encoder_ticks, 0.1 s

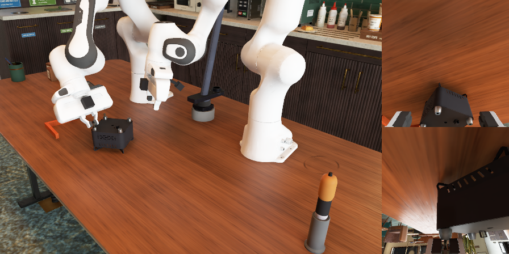R joints 12 21 20 133 72 29 -126, 495 -49 864, -5 61 -79, -100 -1 5, 8. L joints 19 -8 39 161 -1 17 38, 288 28 915, 16 -7 -99, 38 93 0, 80. Camera 975 980 1368, -61 -66 -43, -74 67 1
2185,2284,2270,3559,2863,2373,620,8,2262,1952,2496,3880,2031,2245,2476,80

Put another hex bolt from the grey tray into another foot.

2185,2288,2270,3558,2865,2371,616,5,2262,1952,2496,3880,2032,2245,2476,80
